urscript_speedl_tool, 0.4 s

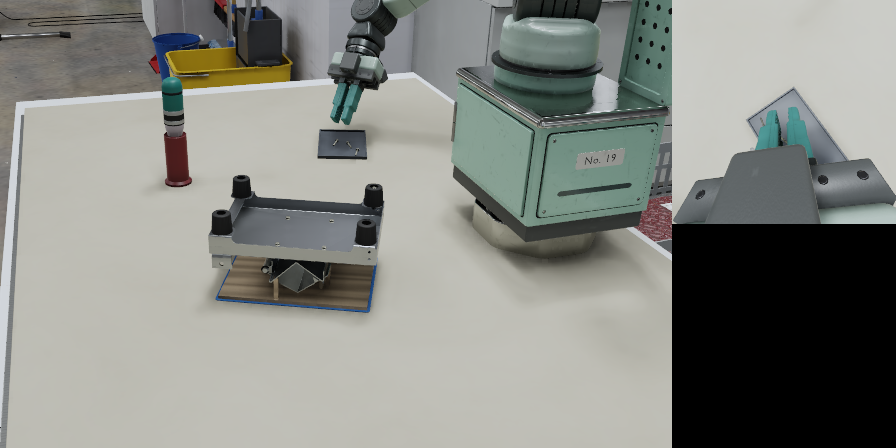R 20 521 1507, -28 75 -60, -90 1 44, 12. Camera 591, 1 45 89, 100 -2 0

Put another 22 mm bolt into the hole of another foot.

speedl(in_tool([-0.067, 0.039, -0.034, 0.19, 0.44, -0.21]), a=5)
rq_move(222)
